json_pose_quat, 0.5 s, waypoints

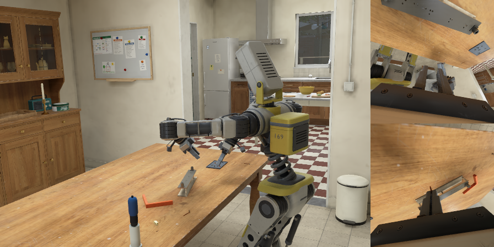R 369 -2 877, 24 50 -84, -52 79 32, 2. L 396 136 951, -25 -60 -76, 69 -66 30, 23. Base. Camera -894 1416 1481, 72 -67 -19, -69 -73 -4
{"right": {"position": [0.369, -0.002, 0.877], "rotation": [0.183, -0.238, 0.928, 0.220], "gripper": 0.002}, "left": {"position": [0.396, 0.136, 0.951], "rotation": [0.256, 0.880, 0.324, -0.235], "gripper": 0.023}, "base": [0.000, 0.000, 0.000]}

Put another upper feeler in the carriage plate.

{"right": {"position": [0.361, 0.047, 0.899], "rotation": [0.306, -0.485, 0.793, 0.204], "gripper": 0.000}, "left": {"position": [0.387, 0.094, 0.939], "rotation": [0.205, 0.784, 0.496, -0.311]}, "base": [-0.001, 0.000, 0.000]}
